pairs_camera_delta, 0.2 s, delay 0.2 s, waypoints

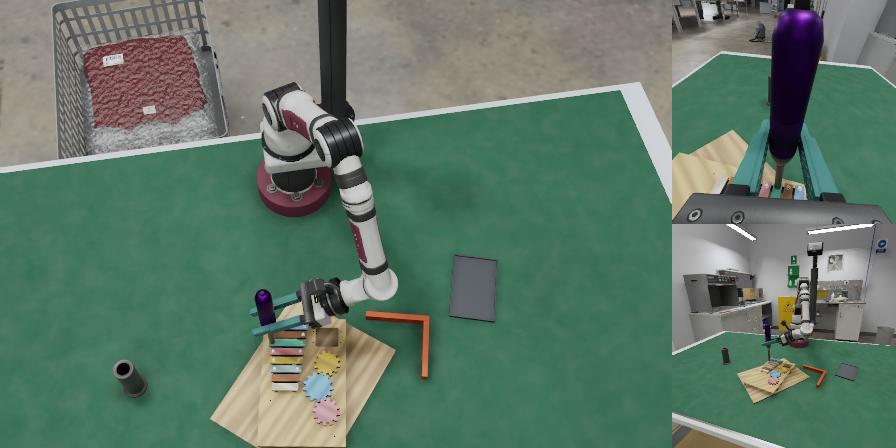R -147 184 1456, -92 31 23, -16 -85 50, 31. Camera 1504, -1 -50 -87

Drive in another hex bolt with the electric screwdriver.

position x=+0 y=+0 z=+1 rotation rx=+0.0 ry=+0.2 rz=-0.1 grip=-31
